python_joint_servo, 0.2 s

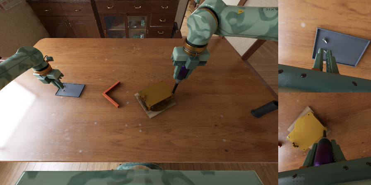R joints 113 41 -103 107 -113 100 -146, 484 -176 203, 0 0 -100, -1 -100 0, 34. L joints 69 52 -64 63 104 -99 32, 557 463 37, 0 0 -100, -10 -100 0, 9. Torso joints 272. Base. Head 0 55. Camera 165 0 536, 57 0 -82, 0 -100 0
right.servo_j([1.974, 0.710, -1.789, 1.861, -1.974, 1.752, -2.552])
right.gripper.move(0.034)
left.servo_j([1.211, 0.914, -1.119, 1.099, 1.814, -1.726, 0.561])
left.gripper.move(0.009)
torso.move(0.272)
base.move(0.000, 0.000, 0.000)
head.move(-0.001, 0.960)

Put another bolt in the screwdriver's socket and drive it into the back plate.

right.servo_j([1.970, 0.712, -1.789, 1.864, -1.974, 1.747, -2.550])
right.gripper.move(0.000)
left.servo_j([1.216, 0.906, -1.115, 1.086, 1.813, -1.733, 0.270])
torso.move(0.271)
